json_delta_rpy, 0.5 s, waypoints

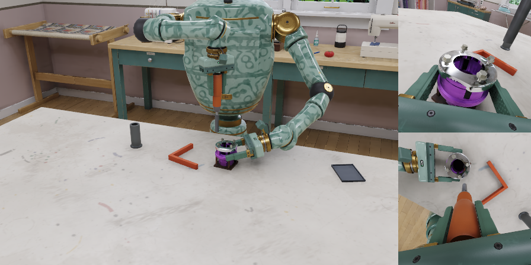R 489 7 264, -1 0 -100, 56 -83 -1, 34. L 527 49 50, 25 -94 -21, -97 -26 0, 80. Base. Camera 1846 183 705, -90 -16 -40, -17 99 -1

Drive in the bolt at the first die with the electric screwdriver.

{"right": {"position": {"x": 3.2, "y": 16.0, "z": -11.3}, "rotation": {"roll": 0.3, "pitch": -0.4, "yaw": -2.0}, "grip": 0.01}, "left": {"position": {"x": -0.1, "y": -0.2, "z": -0.2}, "rotation": {"roll": 0.0, "pitch": -0.1, "yaw": 0.1}, "grip": 0.62}, "base": {"forward": -0.2, "left": 0.0, "turn_left": 0.0}}
